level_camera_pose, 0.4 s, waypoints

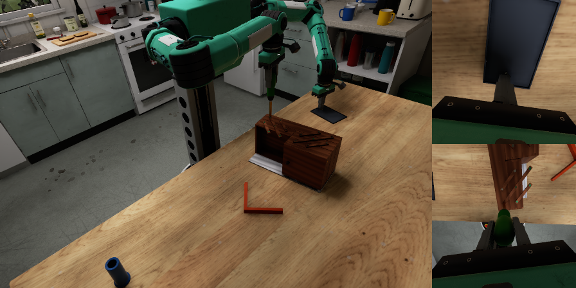R 161 461 936, 1 100 0, -60 0 -80, 34. L 470 765 1228, 0 100 0, -87 0 -50, 0. Base. Camera 1544, -6 61 79, 100 10 0
R540615484501600500440500420034 L617691557500600500413500450000 B500500500

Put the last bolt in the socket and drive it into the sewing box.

R540616484501600499439500420000 L618691555500600500413500451000 B500501500
